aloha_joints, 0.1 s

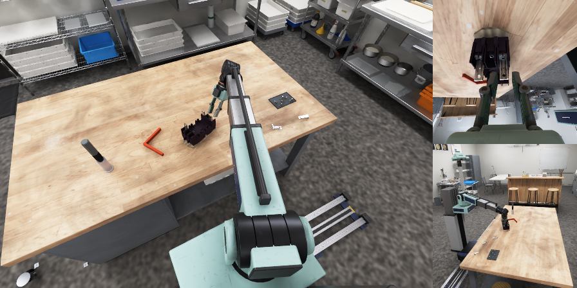R joints 23 83 143 149 24 -107 -131, 692 -175 134, -21 50 -84, -94 -35 2, 28. Torso joints 680. Base. Camera 20 138 899, 52 -25 -82, -44 -90 0
[0.399, 1.456, 0.143, 0.149, 0.416, -1.862, -2.289, 0.29, 0.680, 0.000, 0.000, 0.000]

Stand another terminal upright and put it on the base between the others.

[0.426, 1.483, 0.136, 0.142, 0.360, -1.826, -2.278, 0.29, 0.680, 0.000, 0.000, 0.000]
